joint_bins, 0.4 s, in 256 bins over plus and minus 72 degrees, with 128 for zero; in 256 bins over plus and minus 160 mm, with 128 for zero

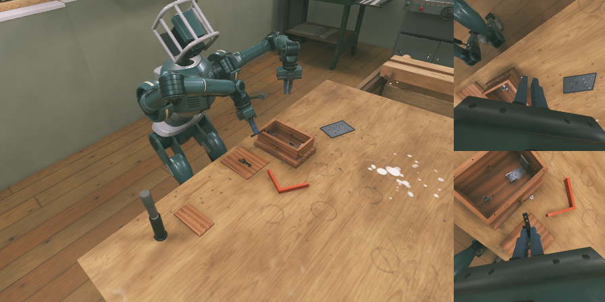R joints 127 11 -111 113 -87 62 42, 417 31 154, 42 11 -90, 78 -54 30, 7. L joints 130 71 -109 115 -71 102 -2, 371 330 202, 0 -1 -100, 71 71 0, 9. Torso joints 257. Base. Camera 1054 -771 905, -55 53 -65, 72 69 -5

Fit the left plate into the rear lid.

122 130 127 124 134 130 71 1 128 128 128 128 128 128 128 23 128 128 128 128
